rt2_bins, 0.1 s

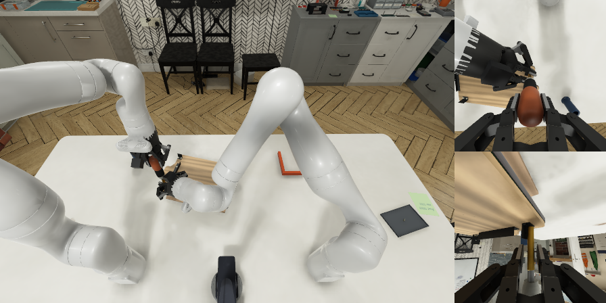R 326 232 897, 52 62 -59, -77 64 0, 22. L 333 239 1023, 1 1 -100, 6 100 1, 34. Camera -84 -1 1581, 63 -1 -77, -1 -100 0

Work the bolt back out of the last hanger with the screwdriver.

0 128 128 128 128 128 128 190 128 128 128 128 128 128 255
